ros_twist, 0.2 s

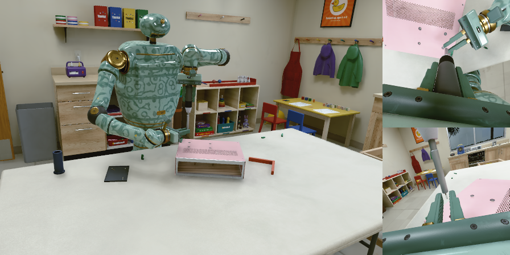R 445 -54 166, -3 100 0, 100 3 0, 13. L 443 -42 323, 1 -1 -100, -71 -71 0, 33. Base. Camera 1472 -912 600, -72 63 -30, 65 76 4

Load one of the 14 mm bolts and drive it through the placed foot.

right_twist: {linear: {x: 0.000, y: 0.000, z: 0.000}, angular: {x: 0.00, y: 0.00, z: 0.00}}
right_gripper: {position: 0.014}
left_twist: {linear: {x: 0.000, y: 0.000, z: 0.000}, angular: {x: 0.00, y: 0.00, z: 0.00}}
left_gripper: {position: 0.000}
cmd_vel: {linear: {x: 0.000, y: 0.000}, angular: {z: 0.00}}
